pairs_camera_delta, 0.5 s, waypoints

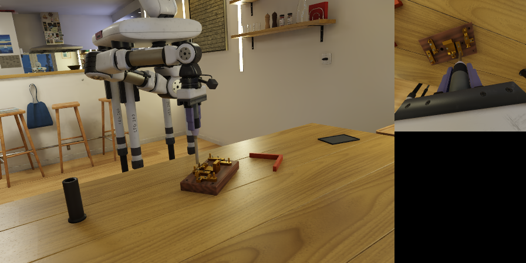R -9 -20 915, 7 97 24, -47 25 -85, 31. Base. Camera 399, -7 -97 -24

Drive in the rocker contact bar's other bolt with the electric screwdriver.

position x=-2 y=+4 z=+1 rotation rx=-0.1 ry=+0.5 rz=-0.1 grip=-31 | base forward=+0 left=+0 turn_left=+0.0
